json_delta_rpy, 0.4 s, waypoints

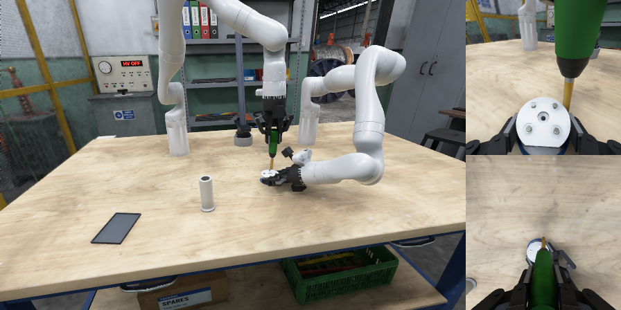R 381 31 162, 1 3 -100, 0 100 3, 29. L 405 25 18, -74 -53 -42, -58 81 0, 65. Camera 1072 -216 415, -91 13 -40, 16 99 -2

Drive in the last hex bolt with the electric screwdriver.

{"right": {"position": {"x": -2.0, "y": -5.9, "z": -9.0}, "rotation": {"roll": -2.2, "pitch": 0.5, "yaw": 0.0}, "grip": 0.00}, "left": {"position": {"x": 0.7, "y": 0.7, "z": -0.7}, "rotation": {"roll": 0.1, "pitch": -0.1, "yaw": 0.2}, "grip": 0.70}}
